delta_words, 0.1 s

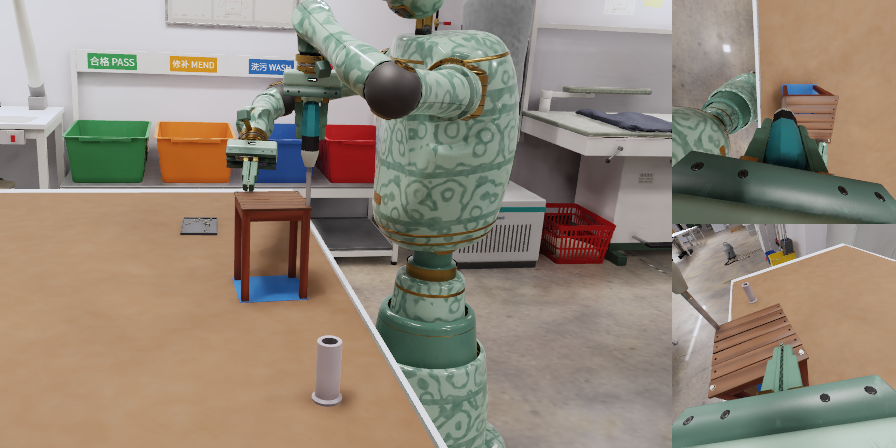R -170 371 1529, 3 50 -86, -100 0 -4, 2. L -38 237 1432, 0 100 1, -100 0 -2, 34. Base. Camera 588, 1 28 96, 100 -5 0

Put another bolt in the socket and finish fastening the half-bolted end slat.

R down 5 tipaway 0 close 2 L down 2 tipaway 0 close 34 B500500500
